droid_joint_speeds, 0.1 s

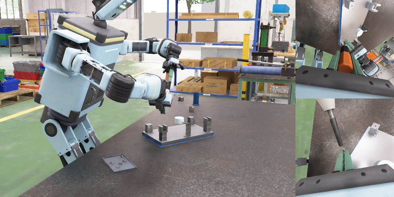R joints 92 28 -92 109 -104 46 -11, 412 44 108, 0 63 -78, 100 -1 0, 3. L joints 106 66 -86 122 -68 58 82, 410 169 244, 0 -64 -77, 54 -65 54, 30. Torso joints 444. Base. Camera 786 -1574 558, -26 94 -22, 96 27 0

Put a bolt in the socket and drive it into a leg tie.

[0.02, -0.01, 0.02, 0.03, 0.00, 0.03, 0.05, 1.00, 0.00, -0.01, 0.00, 0.00, 0.00, 0.00, 0.01, 1.00, 0.000, 0.000, 0.000, 0.00]
